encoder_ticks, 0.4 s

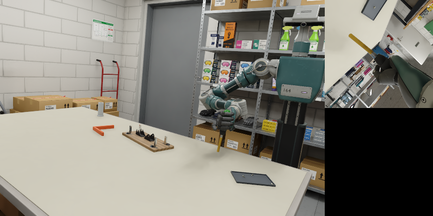R joints 14 53 -44 128 -27 -58 -23, 531 -215 192, 80 -60 -6, 57 78 -26, 0, tips 35 65 102, 20 39 66, 6 37 67, -10 33 62, -22 32 59. Torso joints 701. Base. Camera 1482 225 420, -79 -58 -18, -60 79 9
2204,2655,1551,3509,1746,1387,1792,0,35,65,102,20,39,66,6,37,67,-10,33,62,-22,32,59,701,0,0,2048

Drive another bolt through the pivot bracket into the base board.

2243,2573,1480,3493,1733,1454,1766,0,34,65,102,21,46,57,5,45,61,-11,41,54,-23,41,48,701,0,0,2048
